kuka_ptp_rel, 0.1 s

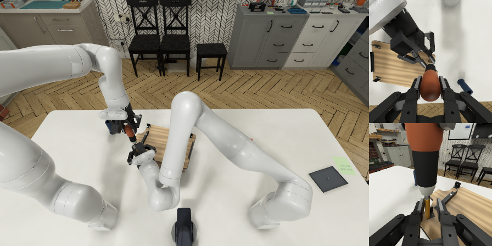R joints 56 67 -48 115 -48 -101 33, 329 215 899, 82 48 -30, 50 -86 0, 26. L joints 13 3 -7 112 0 67 162, 340 226 1028, -2 1 -100, 4 100 0, 34. Camera -84 -1 1581, 63 -1 -77, -1 -100 0

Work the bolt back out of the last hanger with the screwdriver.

L: GRIP(0.0)
